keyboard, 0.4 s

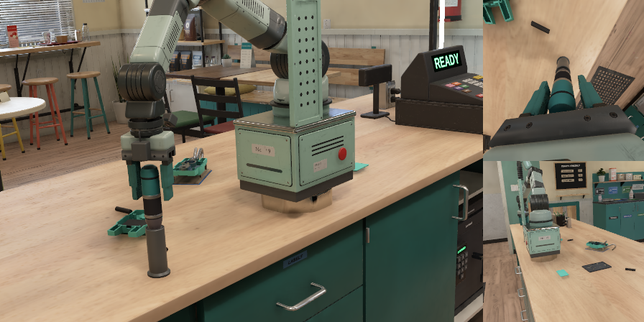R -198 377 1205, 0 100 0, 97 0 -24, 56. Camera 552, -1 26 97, 100 5 0

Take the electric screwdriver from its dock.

> a3
